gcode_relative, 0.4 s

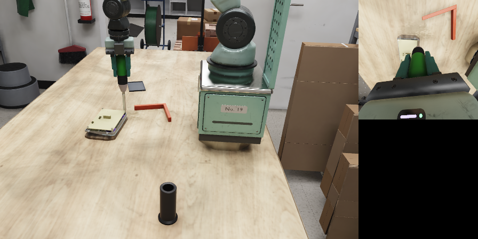R 379 -82 192, -1 0 -100, -98 -18 1, 36. Camera 110 936 563, 5 -88 -47, -100 -7 3

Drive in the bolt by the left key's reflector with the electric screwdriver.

G91 G1 X0.6 Y-0.2 Z-8.0 A0.0 B0.0 C0.0 S25.8
